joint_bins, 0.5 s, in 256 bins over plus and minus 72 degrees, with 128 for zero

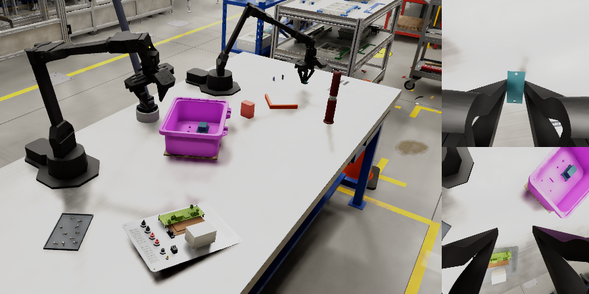R joints 21 -8 86 11 100 39, 343 -322 295, -4 19 -98, 28 94 17, 47. L joints -40 24 93 2 64 -59, 401 753 36, 1 -3 -100, 32 95 -2, 20. Camera 1162 -1195 852, -47 72 -52, 83 56 3

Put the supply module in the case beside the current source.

126 146 127 173 108 125 182 138 119 132 152 134 127 39
